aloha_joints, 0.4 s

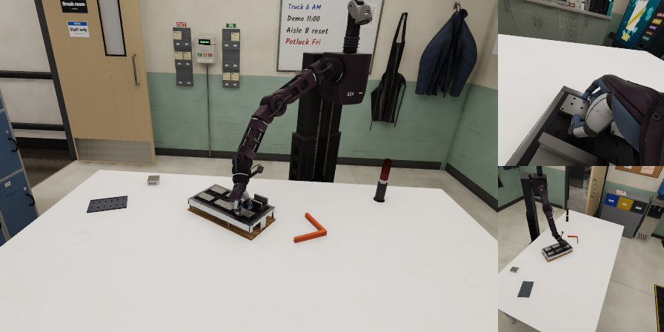R joints 29 70 -104 37 72 23 99, 327 -658 66, 44 21 -87, 45 -89 1, 19, tips 13 17 91, 14 61 91, 5 38 53, -8 36 47, -18 35 43. Torso joints 775. Base. Camera 1160 -1079 671, -81 42 -41, 45 89 2
[0.506, 1.219, -1.819, 0.643, 1.257, 0.408, 1.728, 0.24, 0.013, 0.017, 0.091, 0.014, 0.061, 0.091, 0.005, 0.038, 0.053, -0.008, 0.036, 0.047, -0.018, 0.035, 0.043, 0.775, 0.000, 0.000, 0.000]

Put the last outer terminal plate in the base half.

[0.497, 1.223, -1.807, 0.656, 1.274, 0.406, 1.704, 0.06, 0.014, 0.026, 0.088, 0.015, 0.053, 0.089, 0.005, 0.038, 0.053, -0.008, 0.036, 0.047, -0.018, 0.035, 0.043, 0.775, 0.000, 0.000, 0.000]
